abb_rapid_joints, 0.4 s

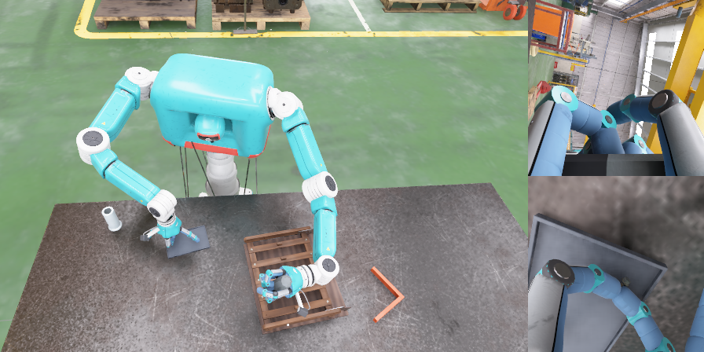R joints 87 26 -90 81 89 -72 -115, 477 -46 10, 0 0 -100, -99 -13 0, 0, tips 0 -5 111, 87 0 115, 0 6 111, -88 0 114. L joints 51 40 -19 44 -31 61 -33, 685 298 216, 53 -83 18, 70 55 45, 0, tips 0 0 113, 5 0 76, 0 -10 75, -8 0 75. Torso joints 369. Base. Camera 1047 340 1105, -65 -8 -76, -18 98 4
T_ROB_R: MoveAbsJ [86.5,25.6,-89.6,80.6,89.0,-71.7,-115.1], vmax, fine, tool0;
T_ROB_R: g_MoveTo 0.0;
T_ROB_R: Set_thumb [0.0,-5.0,110.6];
T_ROB_R: Set_index [87.3,0.0,115.1];
T_ROB_R: Set_middle [0.0,5.8,110.8];
T_ROB_R: Set_ring [-88.4,0.0,114.2];
T_ROB_L: MoveAbsJ [51.0,40.3,-19.5,43.8,-30.7,61.2,-33.4], vmax, fine, tool0;
T_ROB_L: g_MoveTo 0.0;
T_ROB_L: Set_thumb [0.0,-0.3,112.8];
T_ROB_L: Set_index [5.2,0.0,75.6];
T_ROB_L: Set_middle [0.0,-10.4,75.1];
T_ROB_L: Set_ring [-8.2,0.0,75.3];
Set_torso [369.3];
Set_base [0.0,0.0,0.0];

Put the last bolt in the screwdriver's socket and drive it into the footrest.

T_ROB_R: MoveAbsJ [87.3,26.2,-88.9,81.4,89.5,-72.7,-114.8], vmax, fine, tool0;
T_ROB_R: Set_thumb [0.0,3.1,103.6];
T_ROB_R: Set_index [80.6,0.0,119.3];
T_ROB_R: Set_middle [0.0,-7.2,99.8];
T_ROB_R: Set_ring [-82.8,0.0,118.3];
T_ROB_L: MoveAbsJ [51.0,40.5,-19.7,44.2,-30.9,60.9,-32.9], vmax, fine, tool0;
T_ROB_L: g_MoveTo 0.3;
T_ROB_L: Set_thumb [4.0,-1.2,112.9];
T_ROB_L: Set_index [21.2,-3.0,17.6];
T_ROB_L: Set_middle [5.0,-22.4,18.1];
T_ROB_L: Set_ring [-21.2,-5.0,17.4];
Set_base [-0.1,0.1,0.0];
